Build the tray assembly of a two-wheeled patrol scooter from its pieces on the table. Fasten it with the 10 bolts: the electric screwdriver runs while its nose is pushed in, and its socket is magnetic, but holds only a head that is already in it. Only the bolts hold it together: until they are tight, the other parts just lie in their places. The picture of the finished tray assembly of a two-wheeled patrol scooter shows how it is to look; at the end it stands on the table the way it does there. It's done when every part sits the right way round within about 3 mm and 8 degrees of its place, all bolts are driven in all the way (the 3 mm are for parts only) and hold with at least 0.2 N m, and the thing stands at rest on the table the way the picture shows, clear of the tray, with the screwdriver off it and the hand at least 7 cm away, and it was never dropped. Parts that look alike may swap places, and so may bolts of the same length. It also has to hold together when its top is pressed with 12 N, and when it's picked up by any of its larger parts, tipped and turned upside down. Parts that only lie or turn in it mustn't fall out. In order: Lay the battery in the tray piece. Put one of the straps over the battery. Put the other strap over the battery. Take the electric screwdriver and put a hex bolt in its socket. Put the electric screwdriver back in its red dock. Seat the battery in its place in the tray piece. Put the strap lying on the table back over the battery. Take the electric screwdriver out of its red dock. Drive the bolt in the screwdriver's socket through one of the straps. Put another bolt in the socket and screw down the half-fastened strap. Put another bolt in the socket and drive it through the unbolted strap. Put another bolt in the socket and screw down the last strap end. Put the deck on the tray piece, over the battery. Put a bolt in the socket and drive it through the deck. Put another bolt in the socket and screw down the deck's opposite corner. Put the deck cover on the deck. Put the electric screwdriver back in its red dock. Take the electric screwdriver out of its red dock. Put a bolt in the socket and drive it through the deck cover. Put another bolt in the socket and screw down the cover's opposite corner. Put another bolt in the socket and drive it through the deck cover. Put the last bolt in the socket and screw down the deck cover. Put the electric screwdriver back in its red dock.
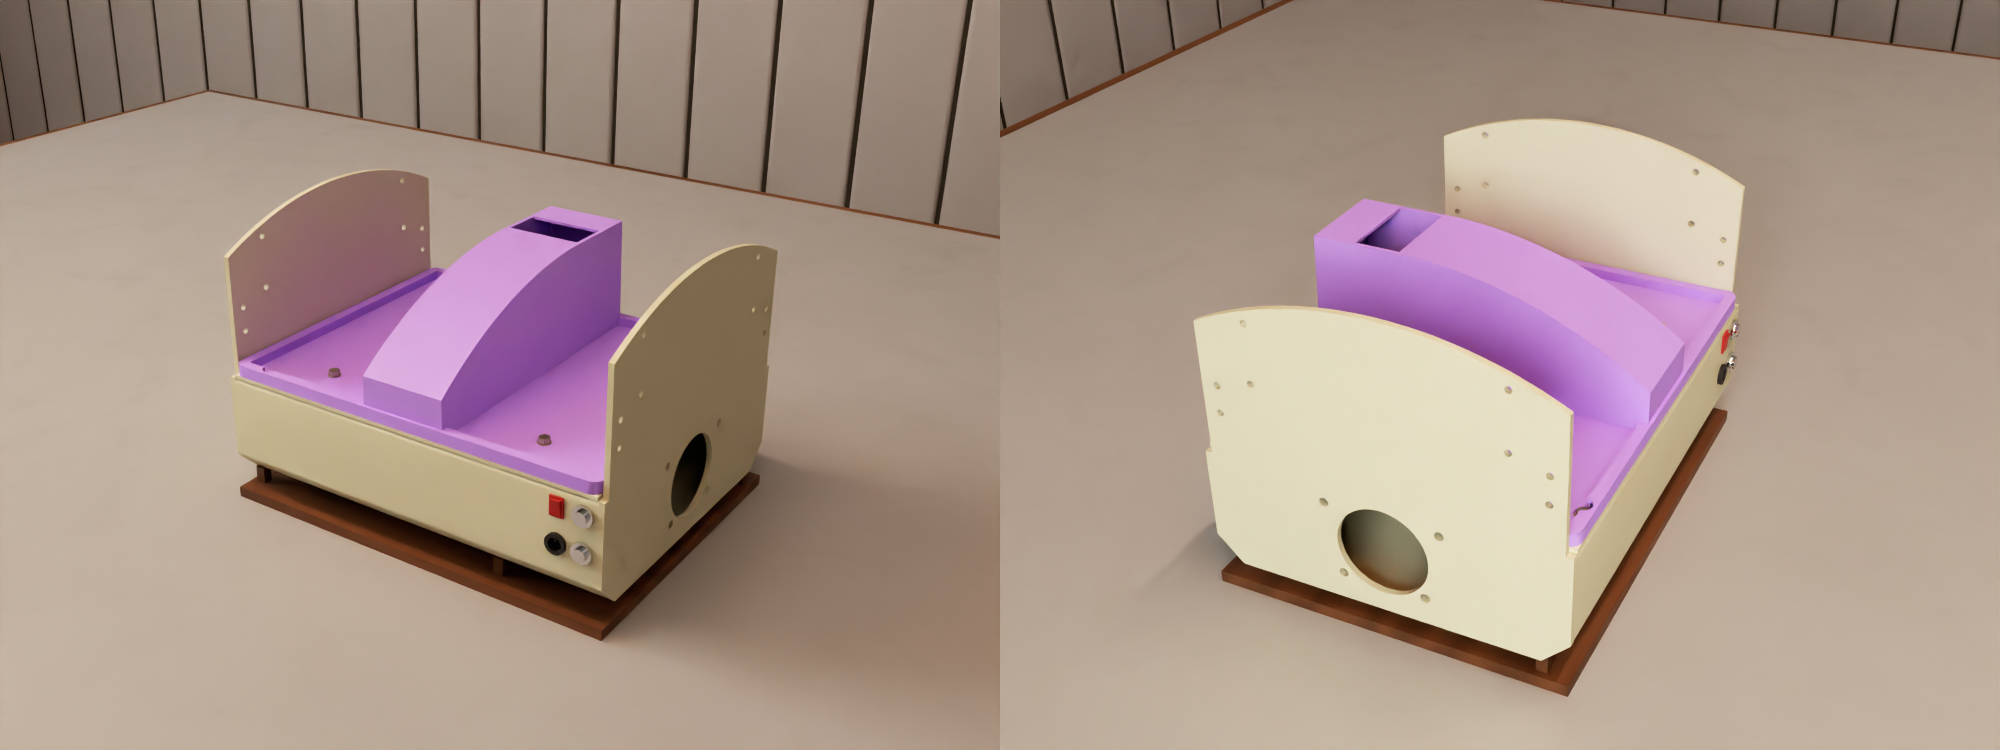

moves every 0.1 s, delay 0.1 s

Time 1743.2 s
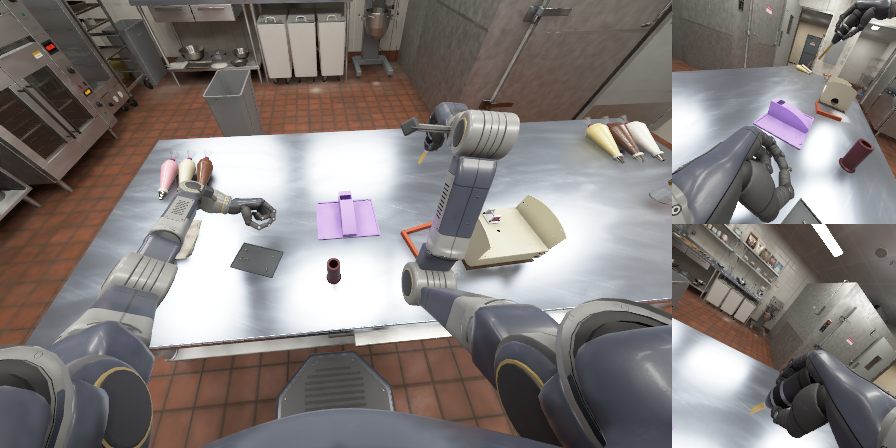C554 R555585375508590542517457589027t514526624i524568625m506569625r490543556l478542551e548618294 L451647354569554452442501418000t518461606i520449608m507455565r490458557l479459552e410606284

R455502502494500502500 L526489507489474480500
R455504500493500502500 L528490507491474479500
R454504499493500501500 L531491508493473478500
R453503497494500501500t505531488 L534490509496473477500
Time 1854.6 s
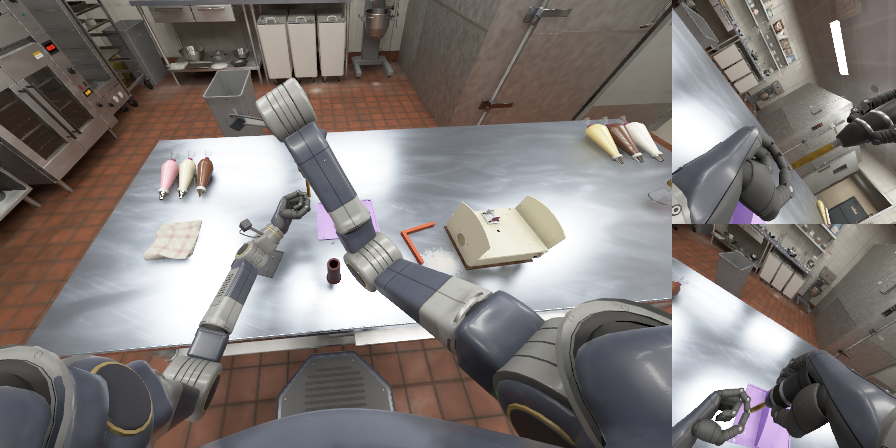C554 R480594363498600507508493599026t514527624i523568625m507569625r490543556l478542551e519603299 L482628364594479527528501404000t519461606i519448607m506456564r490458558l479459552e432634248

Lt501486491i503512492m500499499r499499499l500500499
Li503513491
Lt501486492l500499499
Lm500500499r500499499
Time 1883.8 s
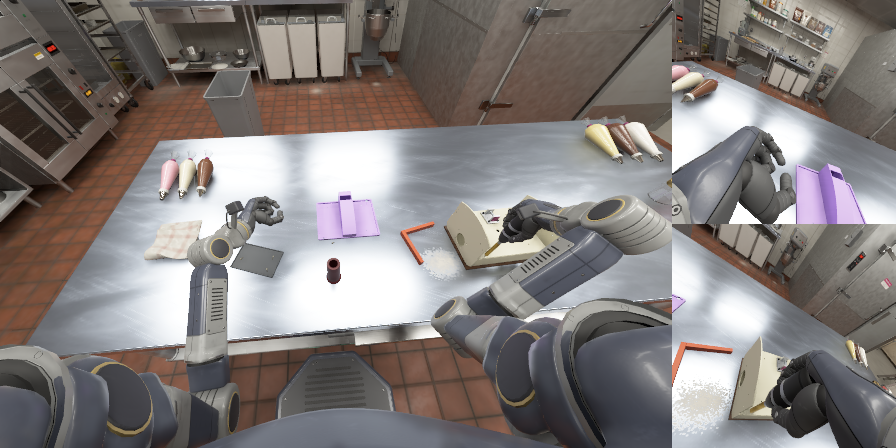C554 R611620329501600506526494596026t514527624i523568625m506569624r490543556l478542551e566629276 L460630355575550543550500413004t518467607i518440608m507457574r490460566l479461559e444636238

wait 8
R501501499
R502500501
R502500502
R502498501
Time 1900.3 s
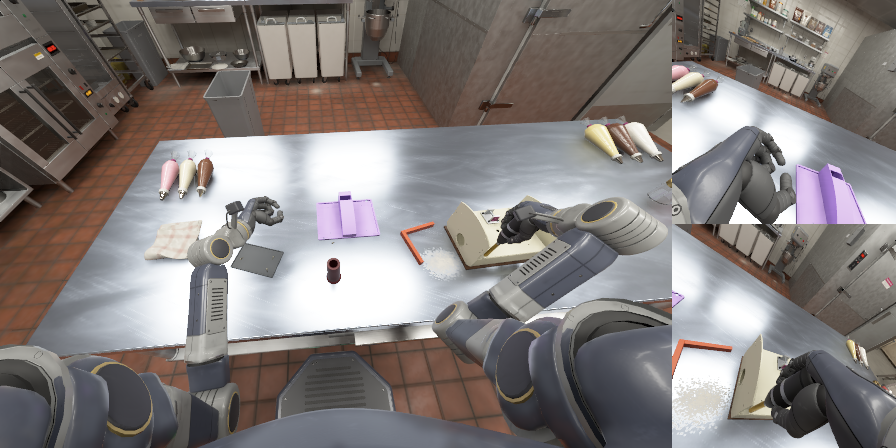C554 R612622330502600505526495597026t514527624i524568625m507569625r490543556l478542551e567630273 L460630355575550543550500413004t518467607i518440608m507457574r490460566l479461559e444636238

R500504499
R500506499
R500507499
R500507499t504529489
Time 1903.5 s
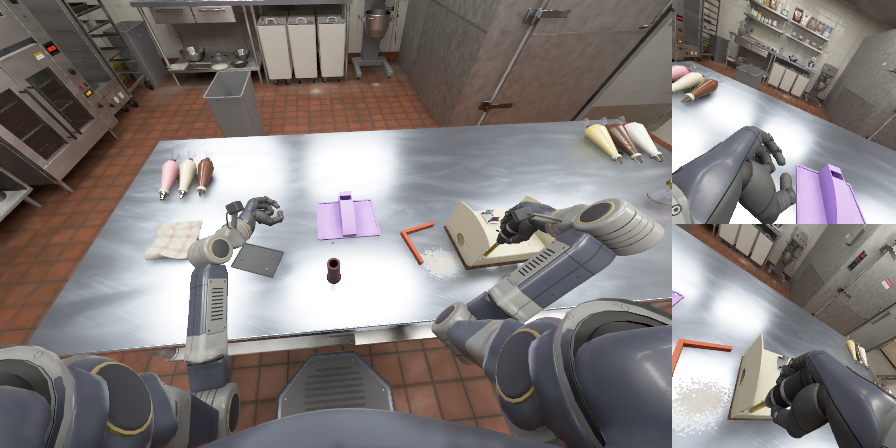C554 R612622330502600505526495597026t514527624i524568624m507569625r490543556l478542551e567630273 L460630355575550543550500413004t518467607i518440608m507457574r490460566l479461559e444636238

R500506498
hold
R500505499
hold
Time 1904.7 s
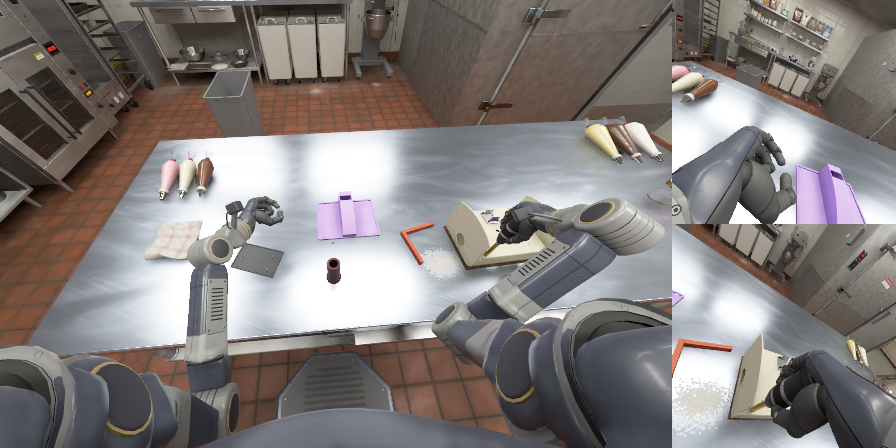C554 R612622330502600505526495597026t514527624i524568624m507569625r490543556l478542551e567630273 L460630355575550543550500413004t518467607i518440608m507457574r490460566l479461559e444636238

hold
hold
hold
hold
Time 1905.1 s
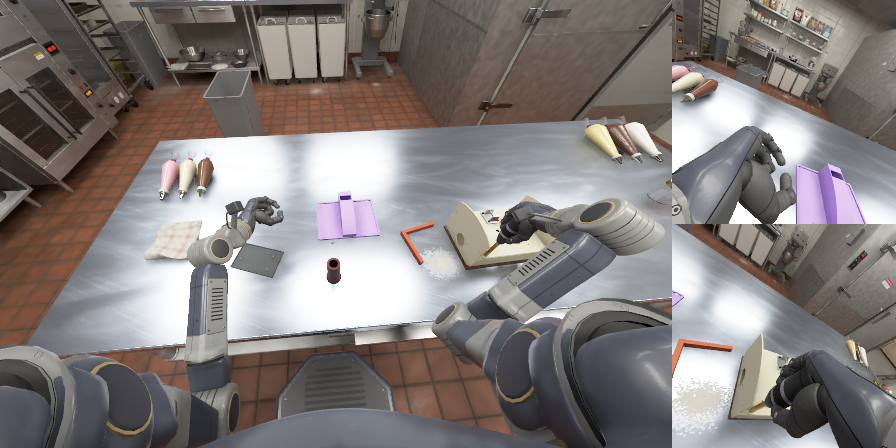C554 R612622330502600505526495597026t514527624i524568624m507569625r490543556l478542551e567630273 L460630355575550543550500413004t518467607i518440608m507457574r490460566l479461559e444636238

hold
hold
hold
hold
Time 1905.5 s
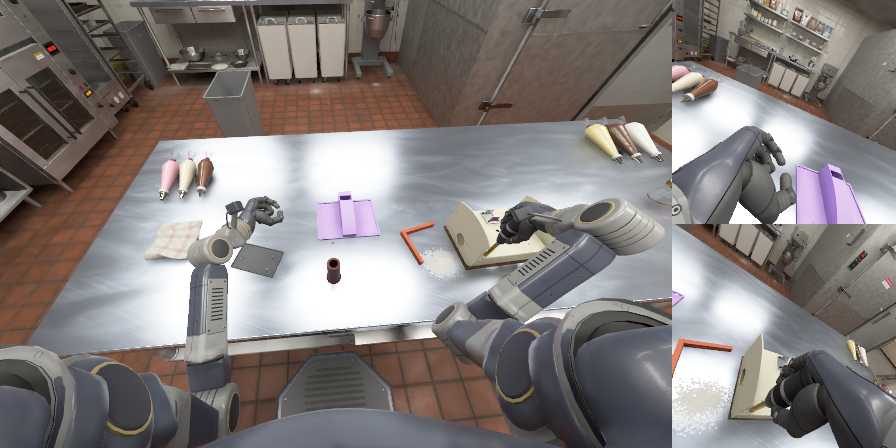C554 R612622330502600505526495597026t514527624i524568624m507569625r490543556l478542551e567630273 L460630355575550543550500413004t518467607i518440608m507457574r490460566l479461559e444636238

hold
hold
hold
hold
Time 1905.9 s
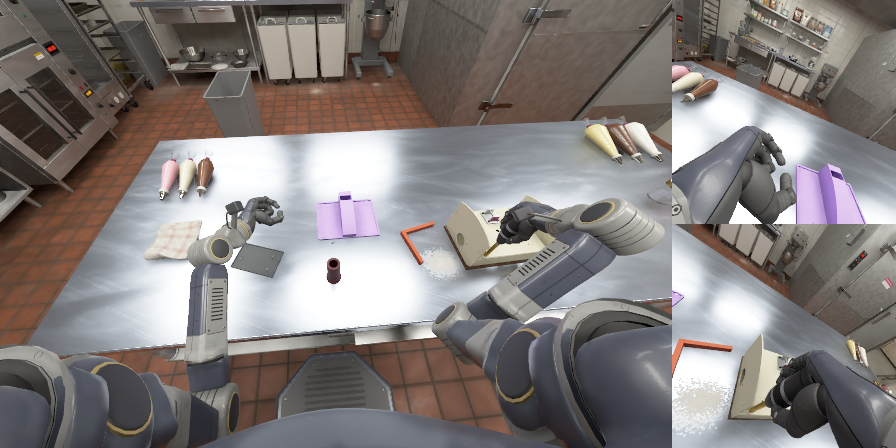C554 R612622330502600505526495597026t514527624i524568624m507569625r490543556l478542551e567630273 L460630355575550543550500413004t518467607i518440608m507457574r490460566l479461559e444636238

hold
hold
hold
hold
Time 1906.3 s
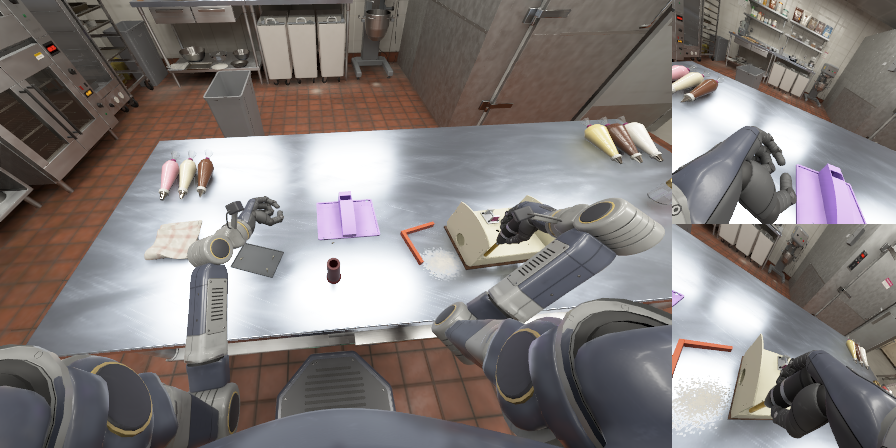C554 R612622330502600505526495597026t514527624i524568624m507569625r490543556l478542551e567630273 L460630355575550543550500413004t518467607i518440608m507457574r490460566l479461559e444636238

hold
hold
R500504499
R500503499
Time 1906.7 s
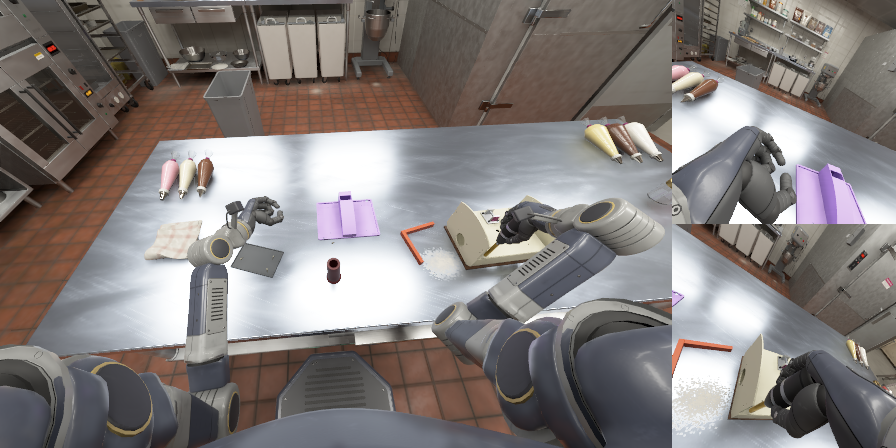C554 R612622330502600505526495597026t514527624i524568624m507569625r490543556l478542551e567630273 L460630355575550543550500413004t518467607i518440608m507457574r490460566l479461559e444636238

R500502499
R500501499
Rt503529489
hold
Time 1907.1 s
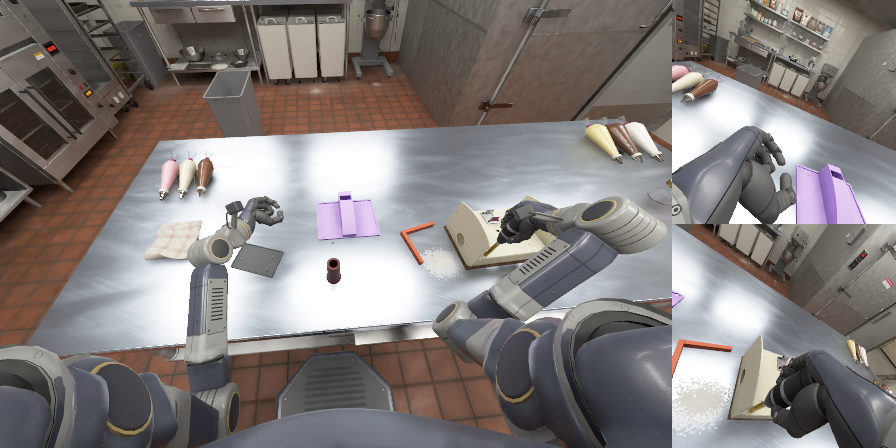C554 R612622330502600504526495597026t514527624i524568624m507569625r490543556l478542551e567630274 L460630355575550543550500413004t518467607i518440608m507457574r490460566l479461559e444636238

hold
hold
hold
hold
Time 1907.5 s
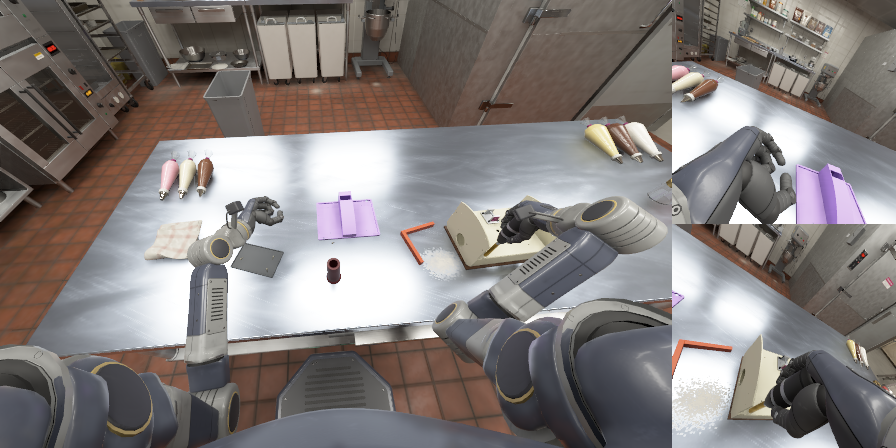C554 R612622330502600505526495597026t514527624i524568624m507569625r490543556l478542551e567630274 L460630355575550543550500413004t518467607i518440608m507457574r490460566l479461559e444636238

hold
Rt504529489
hold
hold
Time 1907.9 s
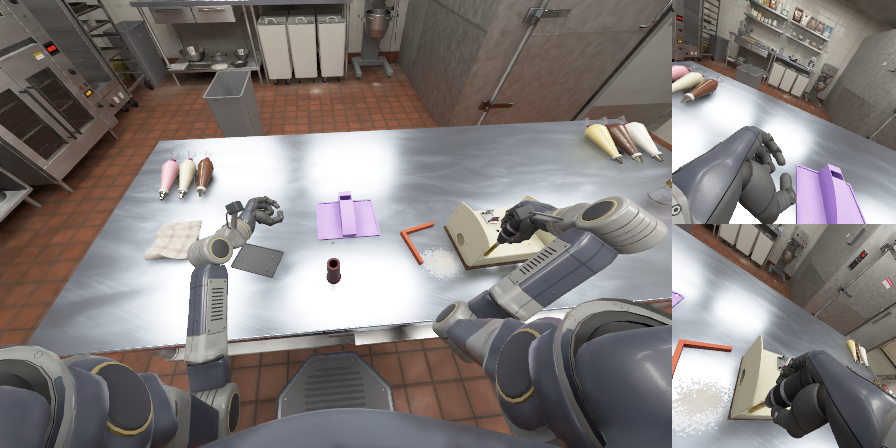C554 R612622330502600505526495597026t514527624i524568624m507569625r490543556l478542551e567630274 L460630355575550543550500413004t518467607i518440608m507457574r490460566l479461559e444636238

hold
hold
hold
hold
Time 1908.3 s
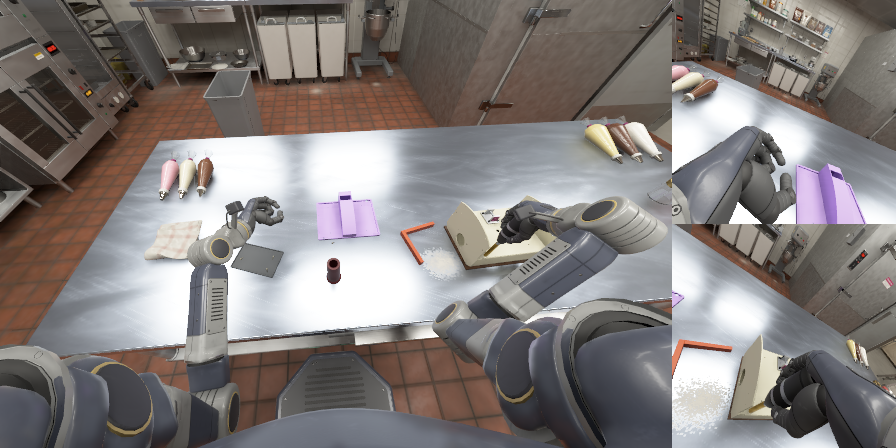C554 R612622330502600505526495597026t514527624i524568624m507569625r490543556l478542551e567630274 L460630355575550543550500413004t518467607i518440608m507457574r490460566l479461559e444636238

hold
hold
hold
hold
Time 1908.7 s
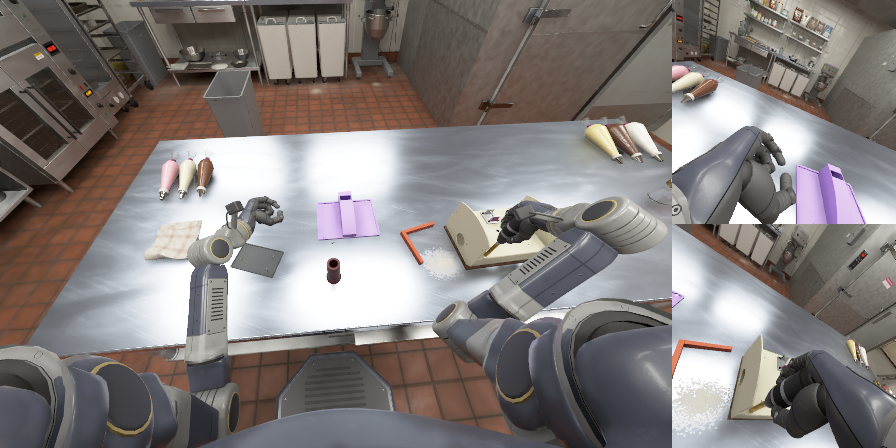C554 R612622330502600505526495597026t514527624i524568624m507569625r490543556l478542551e567630274 L460630355575550543550500413004t518467607i518440608m507457574r490460566l479461559e444636238

hold
hold
hold
hold
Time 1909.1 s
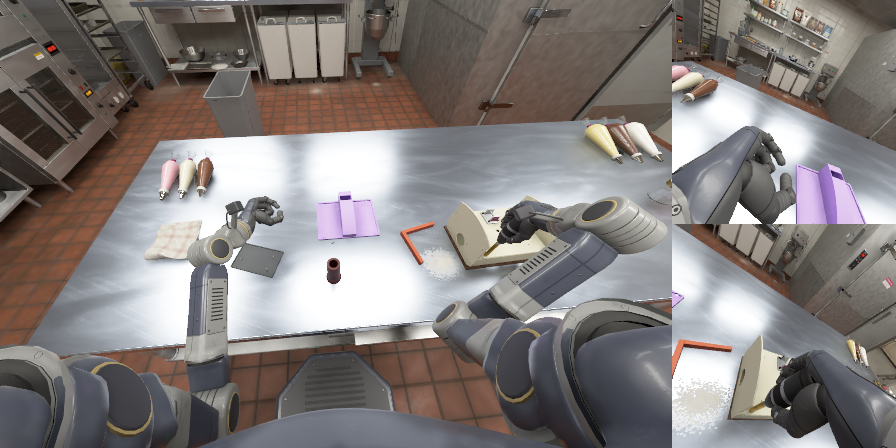C554 R612622330502600505526495597026t514527624i524568624m507569625r490543556l478542551e567630274 L460630355575550543550500413004t518467607i518440608m507457574r490460566l479461559e444636238

hold
hold
hold
hold
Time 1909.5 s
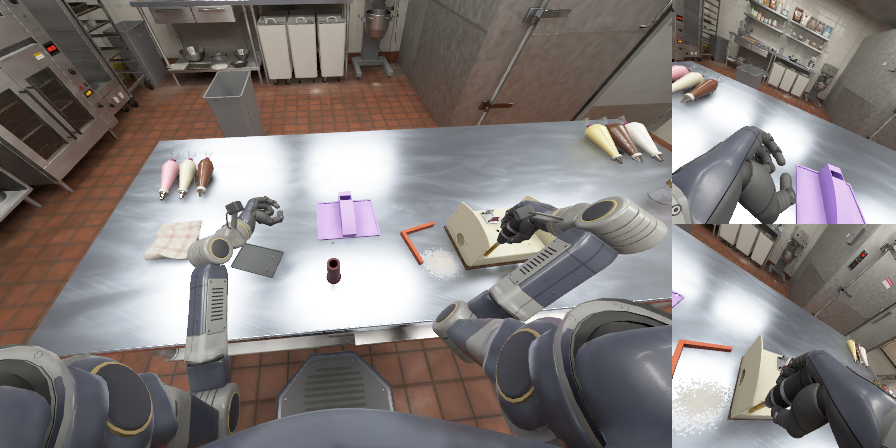C554 R612622330502600505526495597026t514527624i524568624m507569625r490543556l478542551e567630274 L460630355575550543550500413004t518467607i518440608m507457574r490460566l479461559e444636238

hold
hold
hold
Rt505530489
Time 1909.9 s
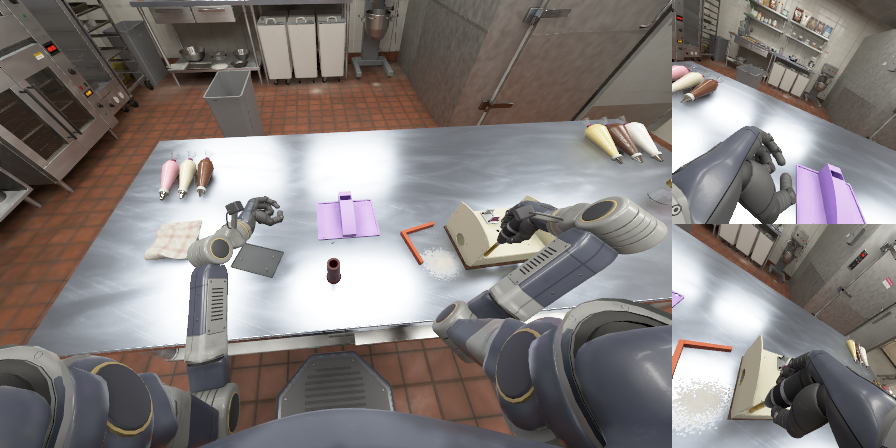C554 R612622330502600505526495597026t514527624i524568624m507569625r490543556l478542551e567630274 L460630355575550543550500413004t518467607i518440608m507457574r490460566l479461559e444636238

hold
hold
hold
hold
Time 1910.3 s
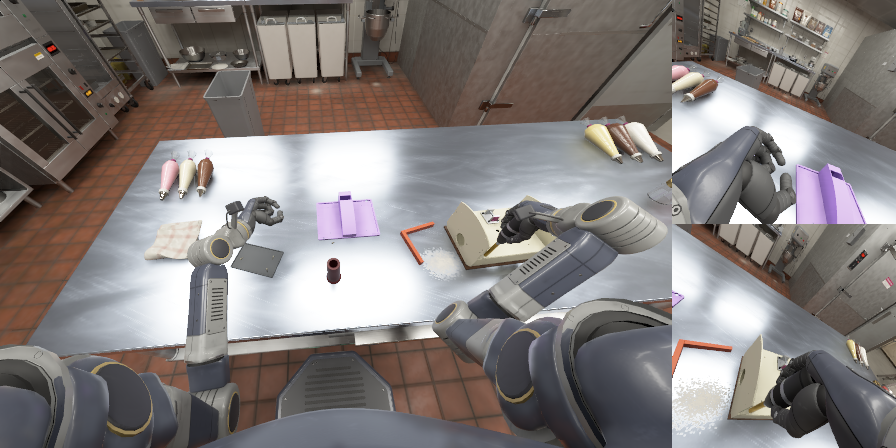C554 R612622330502600505526495597026t515527624i524568624m507569625r490543556l478542551e567630274 L460630355575550543550500413004t518467607i518440608m507457574r490460566l479461559e444636238

hold
hold
hold
hold
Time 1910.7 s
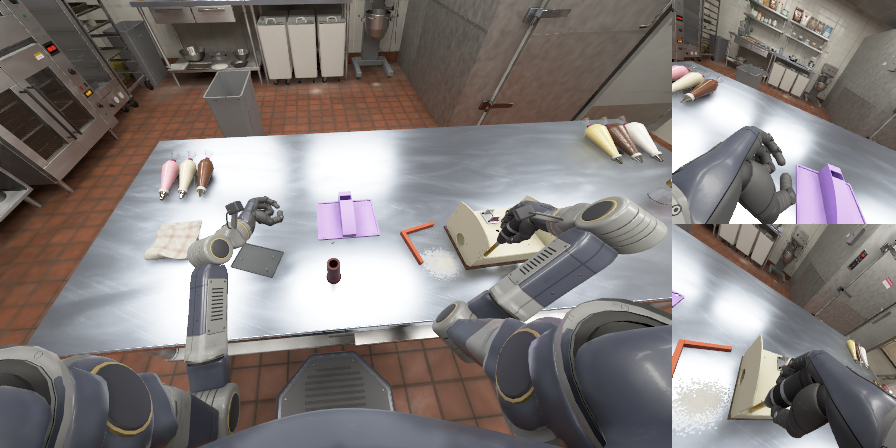C554 R612622330502600505526495597026t515527624i524568624m507569625r490543556l478542551e567630274 L460630355575550543550500413004t518467607i518440608m507457574r490460566l479461559e444636238

Ri497485496
hold
hold
hold
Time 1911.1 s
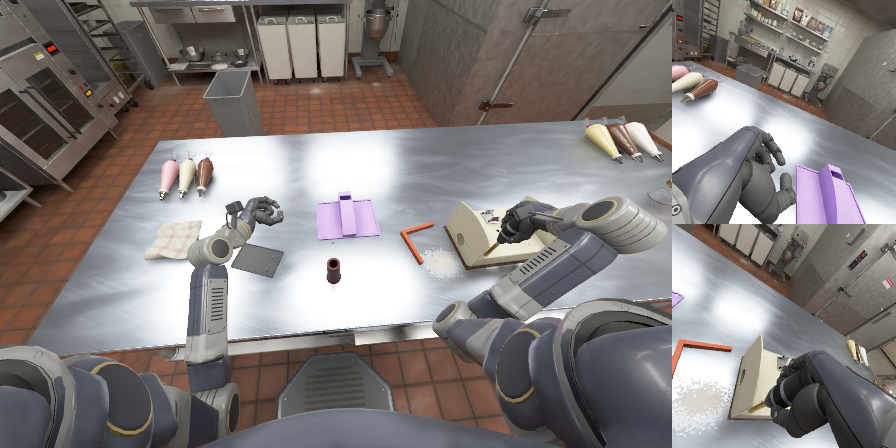C554 R612622330502600505526495597026t515527624i523568625m506569625r490543556l478542551e567630274 L460630355575550543550500413004t518467607i518440608m507457574r490460566l479461559e444636238

Rt504530489
R500502499
R500500499
R500498498t503530489
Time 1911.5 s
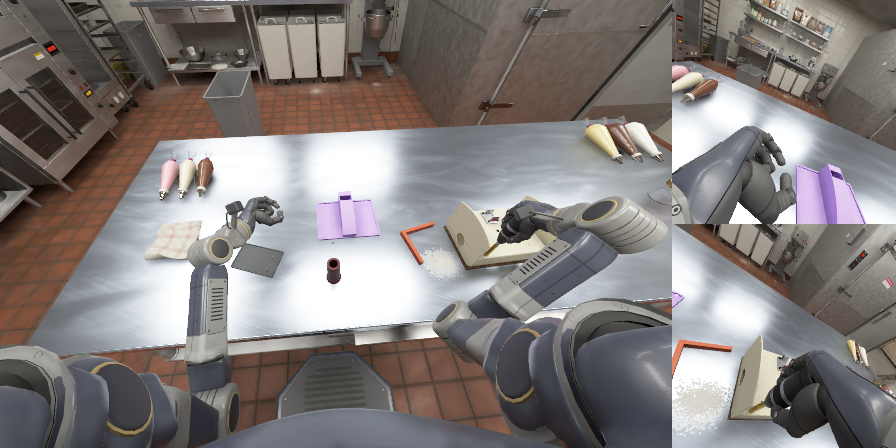C554 R612621330501600504526495597026t515527624i523568625m506569625r490543556l478542551e567629274 L460630355575550543550500413004t518467607i518440608m507457574r490460566l479461559e444636238

R500497498
R499496499t503529489m500485494
R499495499
hold
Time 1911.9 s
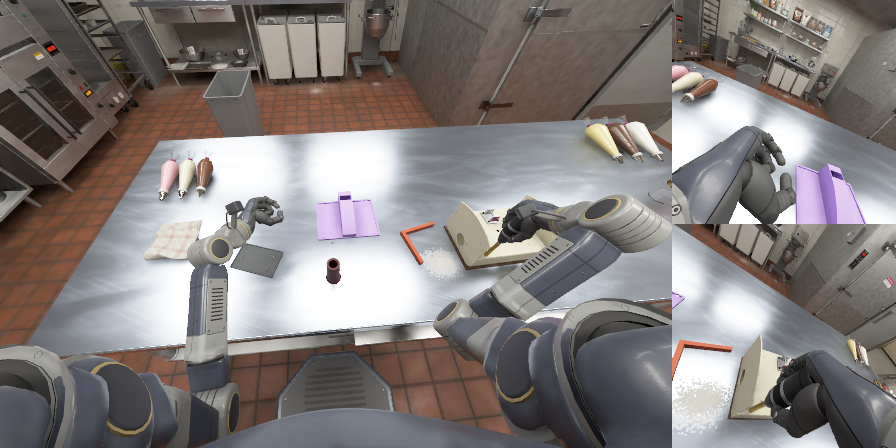C554 R611620330501600504526496597027t515527624i523568625m507569625r490543556l478542551e567629274 L460630355575550543550500413004t518467607i518440608m507457574r490460566l479461559e444636238

hold
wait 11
Rt502529489
hold
hold
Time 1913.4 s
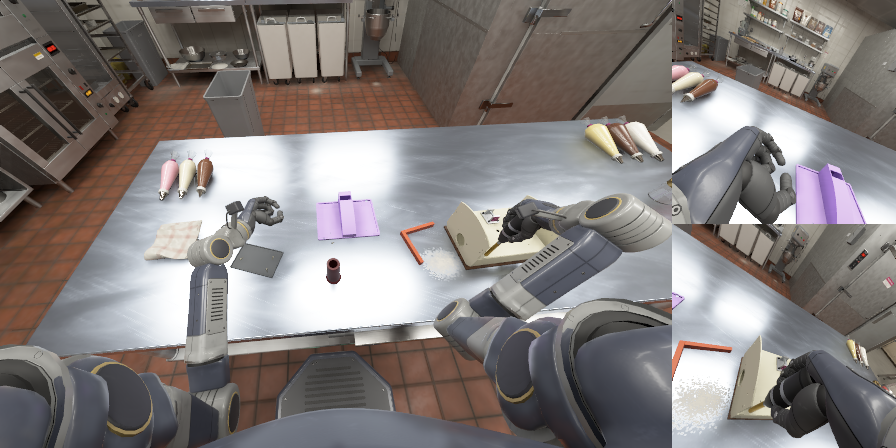C554 R612620330501600504526496597026t514527624i523568625m507569625r490543556l478542551e568629274 L460630355575550543550500413004t518467607i518440608m507457574r490460566l479461559e444636238

Rt503529489
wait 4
Rm499485494
hold
hold
hold
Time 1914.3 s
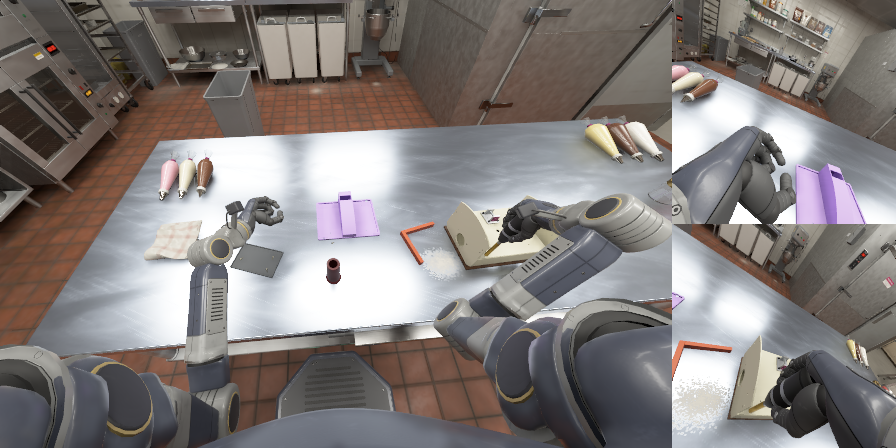C554 R612620330501600504526496597026t514527624i523568625m506569625r490543556l478542551e568629274 L460630355575550543550500413004t518467607i518440608m507457574r490460566l479461559e444636238

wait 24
Ri499485495
hold
hold
hold
hold
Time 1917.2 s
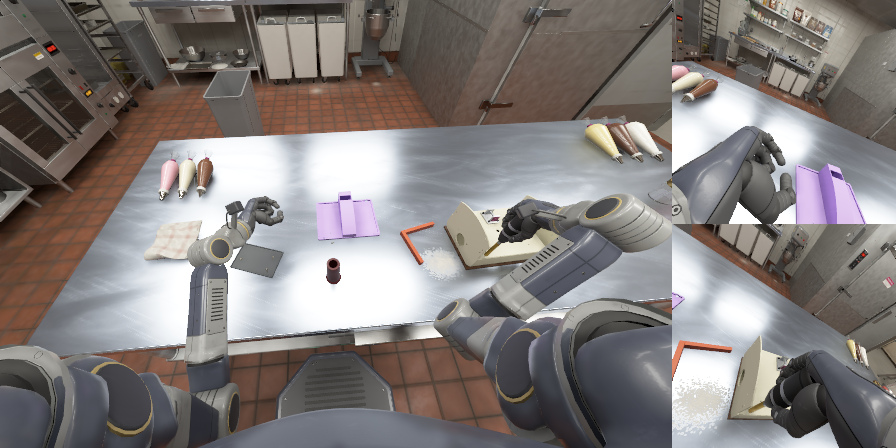C554 R612620330501600504526496597026t514527624i524568625m506569625r490543556l478542551e568629274 L460630355575550543550500413004t518467607i518440608m507457574r490460566l479461559e444636238

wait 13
Rt504529489
R499499497
R499499495502500500500
R499498494503500499500i497485495
hold
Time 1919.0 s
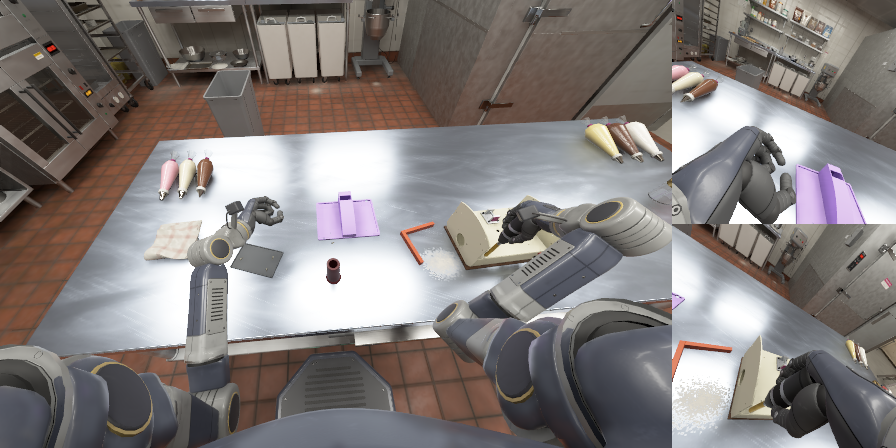C554 R611621328502600507526493596026t514527624i524568625m506569625r490543556l478542551e567630273 L460630355575550543550500413004t518467607i518440608m507457574r490460566l479461559e444636237

R499499498
R499500498
R499500498
R499500498
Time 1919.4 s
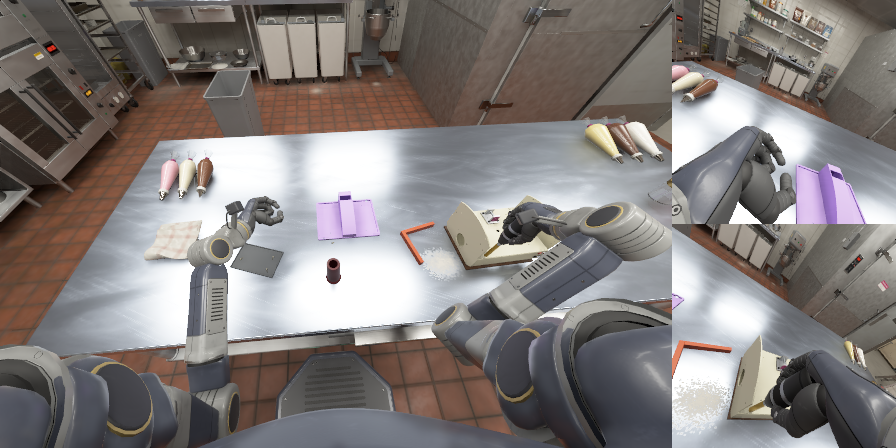C554 R611621328502600507526493596026t515527624i523568625m506569625r490543556l478542551e566630272 L460630355575550543550500413004t518467607i518440608m507457574r490460566l479461559e444636237

hold
hold
hold
hold
hold
Rt503529489
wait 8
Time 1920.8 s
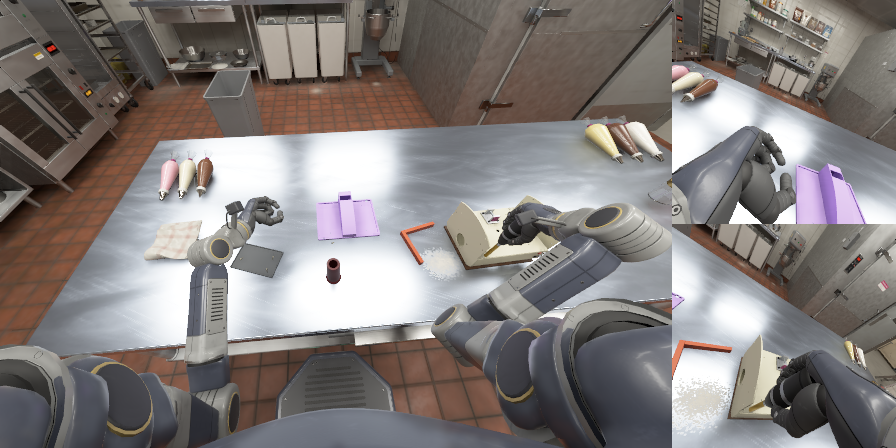C554 R611621328502600507526493596026t514527624i523568625m506569625r490543556l478542551e566630272 L460630355575550543550500413004t518467607i518440608m507457574r490460566l479461559e444636238

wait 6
R500499499
R500502499t502529489
R499506498
R499510498
R500509499
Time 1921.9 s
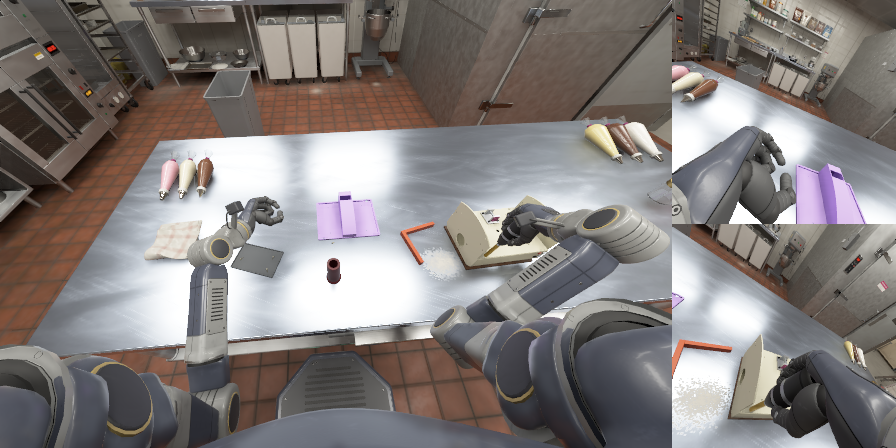C554 R612622329503600508525492596026t514527624i523568625m506569625r490543556l478542551e566631271 L460630355575550543550500413004t518467607i518440608m507457574r490460566l479461559e444636238

hold
hold
R500507499498500501500t503529489
hold
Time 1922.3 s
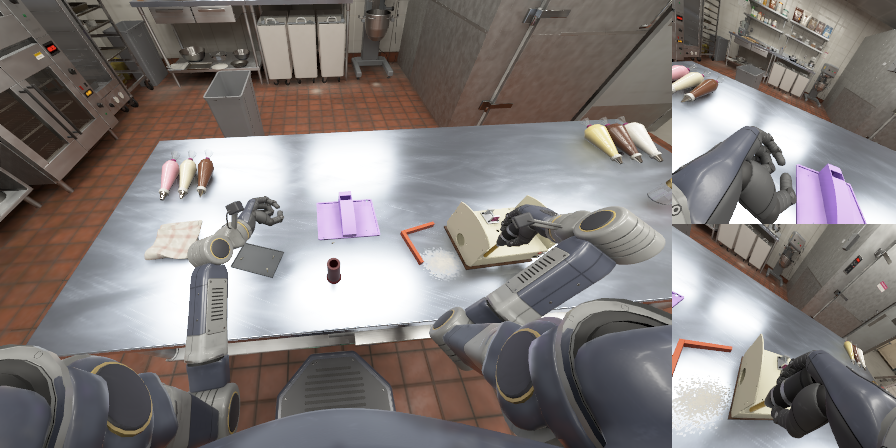C554 R611623329502600508525492597026t512528623i524568625m507570625r490543556l478542551e565631271 L460631355575550543550500413004t518467607i518440608m507457574r490460566l479461559e444636238

Rt506528490
R501506497
hold
hold
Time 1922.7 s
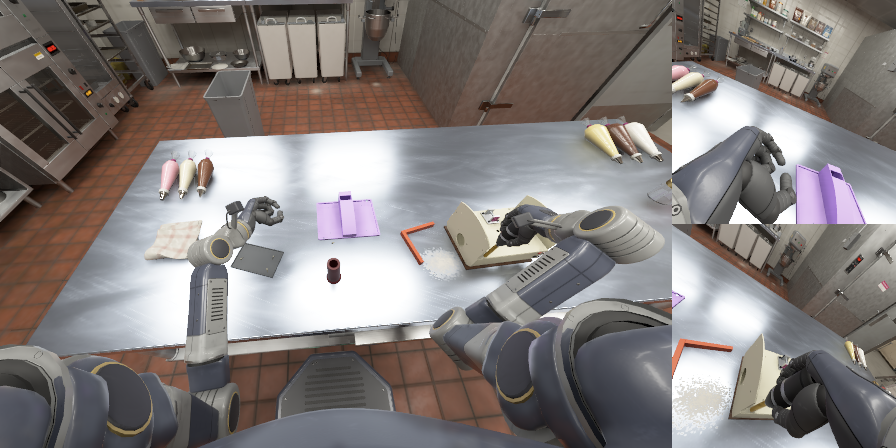C554 R612623329502600508525492596026t513527623i524568625m507570625r490543556l478542551e565631271 L460630355575550543550500413004t518467607i518440608m507457574r490460566l479461559e444636238

hold
R501507498t509528490m499483494
Rt511528490m499482493
Rt511528490
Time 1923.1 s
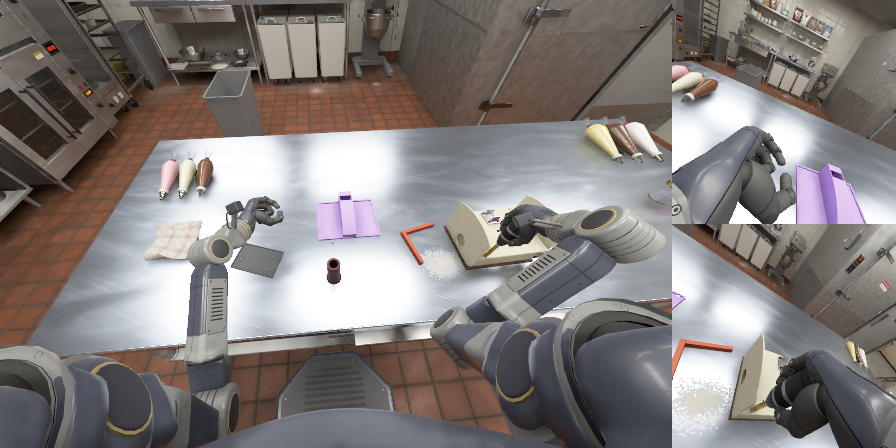C554 R611623329502600508524492597026t508527623i524567624m508570625r490543556l478542551e566631271 L460630355575550543550500413004t518467607i518440608m507457574r490460566l479461559e444636238

Rt509530489i498488497m498485495
hold
Rt511530489
Rm498484494
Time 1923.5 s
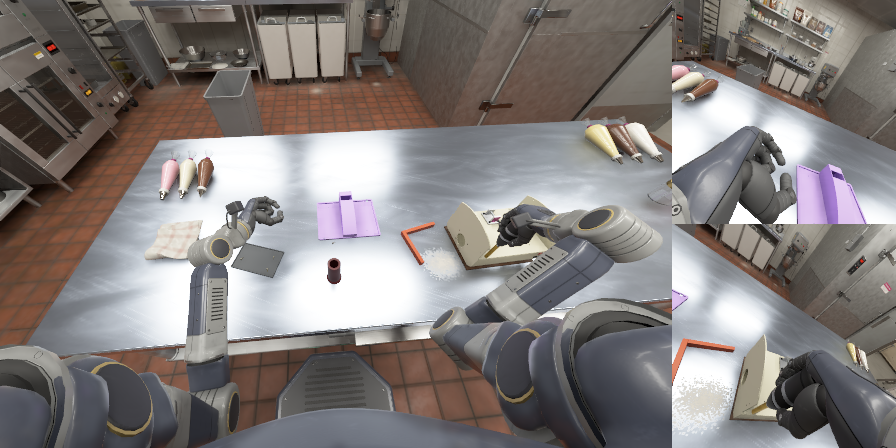C554 R611623329502600507524493597025t505528623i525566624m507571625r490543556l478542551e566631271 L460631355575550543550500413004t518467607i518440608m507457574r490460566l479461559e444636238

Rt514530489
hold
R503508496
Rt515529489
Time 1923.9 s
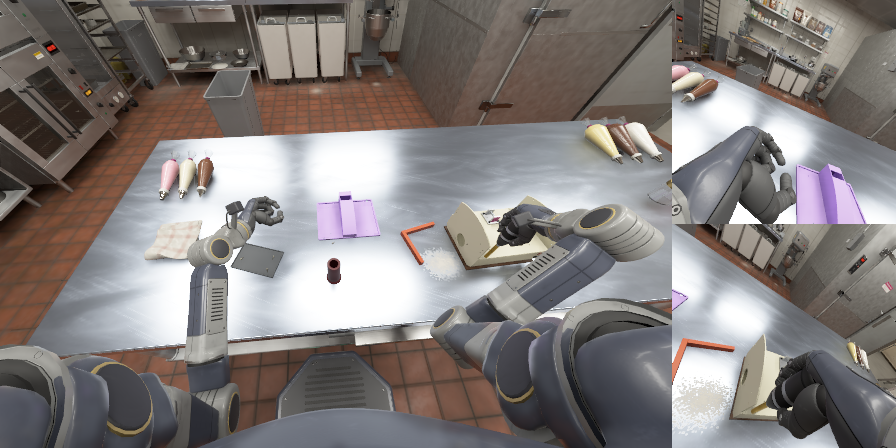C554 R612623329502600506524493597025t508528623i525567625m505570625r490543556l478542551e566631271 L460631355575550543550500413004t518467607i518440608m507457574r490460566l479461559e444636238

R502508496t510529489
Rt507529489i497487496
Rt505529489i497486496
R500507499
